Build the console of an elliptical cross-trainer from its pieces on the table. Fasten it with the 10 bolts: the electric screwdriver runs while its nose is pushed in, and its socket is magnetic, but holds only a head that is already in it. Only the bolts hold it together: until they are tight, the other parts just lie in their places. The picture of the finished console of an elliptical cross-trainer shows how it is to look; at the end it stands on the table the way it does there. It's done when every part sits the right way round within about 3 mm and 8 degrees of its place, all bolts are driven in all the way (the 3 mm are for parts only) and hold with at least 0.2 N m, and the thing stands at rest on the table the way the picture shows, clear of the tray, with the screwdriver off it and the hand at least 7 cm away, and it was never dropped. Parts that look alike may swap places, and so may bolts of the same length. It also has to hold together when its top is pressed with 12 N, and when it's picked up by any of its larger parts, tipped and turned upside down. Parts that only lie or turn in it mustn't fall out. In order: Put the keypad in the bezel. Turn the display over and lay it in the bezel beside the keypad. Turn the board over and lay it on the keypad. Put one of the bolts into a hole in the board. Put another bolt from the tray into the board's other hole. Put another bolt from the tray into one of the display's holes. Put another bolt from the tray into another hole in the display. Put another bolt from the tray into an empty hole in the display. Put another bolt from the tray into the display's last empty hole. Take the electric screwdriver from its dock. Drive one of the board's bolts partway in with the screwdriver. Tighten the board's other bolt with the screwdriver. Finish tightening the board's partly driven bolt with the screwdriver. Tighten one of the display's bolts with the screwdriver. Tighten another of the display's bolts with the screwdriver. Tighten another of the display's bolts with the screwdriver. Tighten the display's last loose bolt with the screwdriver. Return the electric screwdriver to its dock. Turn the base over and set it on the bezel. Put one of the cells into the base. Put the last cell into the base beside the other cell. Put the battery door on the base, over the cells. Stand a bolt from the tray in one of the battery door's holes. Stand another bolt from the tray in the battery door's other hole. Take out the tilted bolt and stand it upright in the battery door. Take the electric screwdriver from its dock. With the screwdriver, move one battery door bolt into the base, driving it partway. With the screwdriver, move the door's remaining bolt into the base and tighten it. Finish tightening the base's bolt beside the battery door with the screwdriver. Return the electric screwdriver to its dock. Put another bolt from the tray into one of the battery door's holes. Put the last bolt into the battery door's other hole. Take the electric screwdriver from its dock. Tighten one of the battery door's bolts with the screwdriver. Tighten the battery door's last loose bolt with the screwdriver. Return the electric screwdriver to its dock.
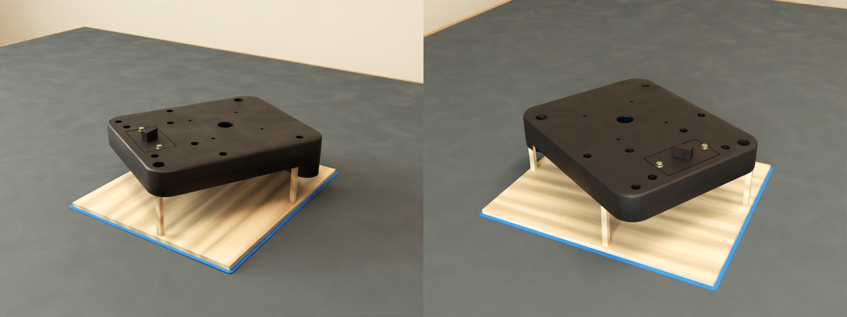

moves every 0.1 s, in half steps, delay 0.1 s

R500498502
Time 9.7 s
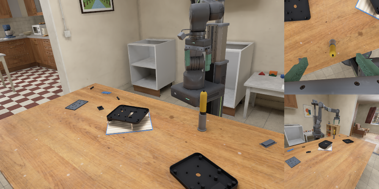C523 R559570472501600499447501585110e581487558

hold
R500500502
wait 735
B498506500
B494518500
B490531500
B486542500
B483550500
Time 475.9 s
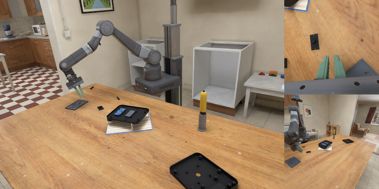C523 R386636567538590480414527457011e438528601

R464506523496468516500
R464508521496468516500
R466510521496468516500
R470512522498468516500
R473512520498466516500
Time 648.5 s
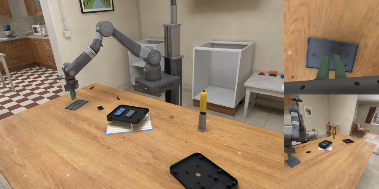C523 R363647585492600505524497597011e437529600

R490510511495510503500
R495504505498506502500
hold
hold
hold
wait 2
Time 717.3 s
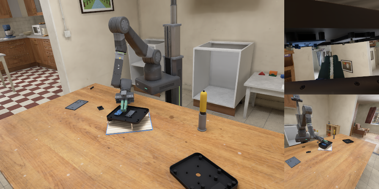C523 R464635502495533406600500495006e464525575

R502504502498500500500
hold
hold
R502498502
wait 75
R502500502
R501506504
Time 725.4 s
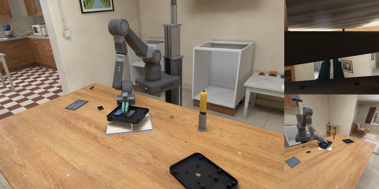C523 R465638502495532405600500494006e464527573

R501508504
R501508504
R502506502
hold
hold
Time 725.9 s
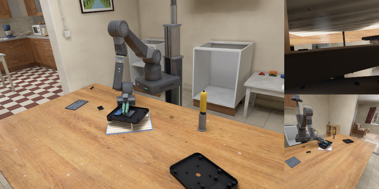C523 R465640502495532405600500494006e463529572

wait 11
R501502504
R501506504
hold
hold
R502500502
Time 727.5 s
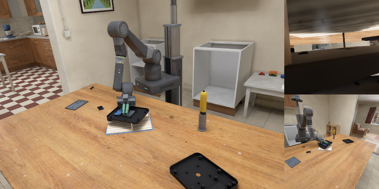C523 R465641502495532405600500494006e462530571

hold
hold
hold
hold
hold
hold
hold
hold
hold
hold
hold
hold
R502498502
R502496502
R500498502
R500500502
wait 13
R500500502502502500511
hold
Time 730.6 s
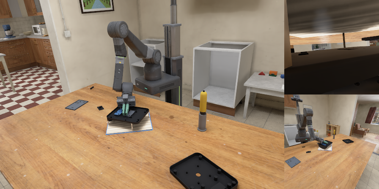C523 R465641502495532405600500495006e462530571

R500500502500500500500
hold
hold
hold
R502496502
hold
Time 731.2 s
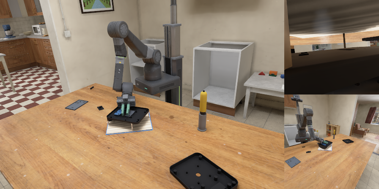C523 R465641502494532405600500494017e462530571

hold
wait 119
R500494502
R500486502
R502480502500498502500
R502478502499496504500
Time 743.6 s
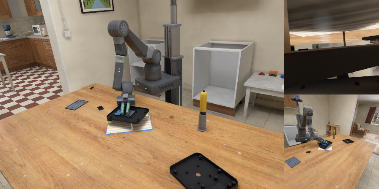C523 R465639502495532405600500494017e463529572

R497478506501492506494
R485474518502482512500
R473472532501476518500
R461472543503474523504
R457476544502472525500
